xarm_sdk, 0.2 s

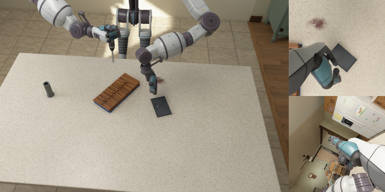R 575 21 512, -38 92 12, 92 38 -3, 0, tips 87 116 98, 32 48 84, 7 45 75. L 670 197 103, 82 18 -55, 57 -13 81, 1, tips 24 -43 133, 27 -74 135, 9 -54 92. Base. Camera 1721 210 1376, -63 -4 -77, -8 100 1
right.set_servo_cartesian([574.6, 21.0, 512.5, -12.1, -83.1, -55.4])
right.set_gripper_position(0)
right.move_thumb(87.0, 116.0, 98.2)
right.move_index(31.8, 47.7, 84.2)
right.move_middle(6.7, 44.9, 74.7)
left.set_servo_cartesian([670.2, 197.4, 103.4, 124.2, -11.9, 94.5])
left.set_gripper_position(5)
left.move_thumb(24.1, -42.9, 133.3)
left.move_index(27.0, -73.6, 135.3)
left.move_middle(8.8, -54.4, 92.5)
base.move(0.0, 0.0, 0.0)

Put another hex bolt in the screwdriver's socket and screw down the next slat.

right.set_servo_cartesian([574.2, 21.3, 513.0, -12.4, -83.5, -55.0])
right.move_thumb(83.4, 118.2, 98.3)
right.move_index(32.3, 48.8, 80.2)
right.move_middle(6.8, 47.2, 71.0)
left.set_servo_cartesian([675.5, 206.4, 97.8, 130.7, -9.6, 99.8])
left.move_thumb(24.2, -43.7, 133.3)
left.move_index(26.8, -73.7, 135.9)
left.move_middle(8.8, -54.4, 92.6)
base.move(0.1, -0.1, 0.0)
